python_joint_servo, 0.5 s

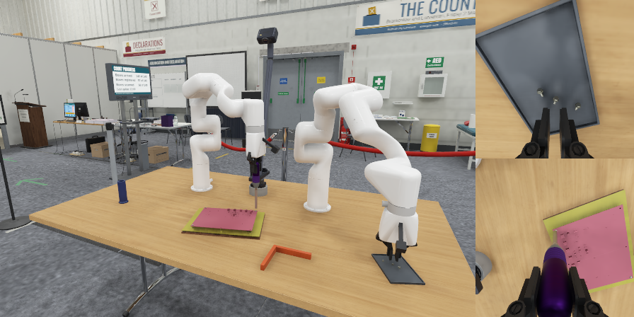R joints 33 3 30 114 0 63 -22, 278 103 232, -1 2 -100, 100 -8 -1, 31. L joints -18 23 -22 122 8 42 -42, 419 643 43, -10 -1 -99, 7 -100 1, 11. Camera 1371 569 547, -87 -44 -23, -45 89 -1
right.servo_j([0.575, 0.046, 0.531, 1.985, -0.008, 1.104, -0.385])
right.gripper.move(0.031)
left.servo_j([-0.320, 0.394, -0.386, 2.132, 0.131, 0.732, -0.728])
left.gripper.move(0.011)

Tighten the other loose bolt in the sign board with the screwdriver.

right.servo_j([0.574, 0.044, 0.530, 1.993, -0.006, 1.097, -0.388])
right.gripper.move(0.000)
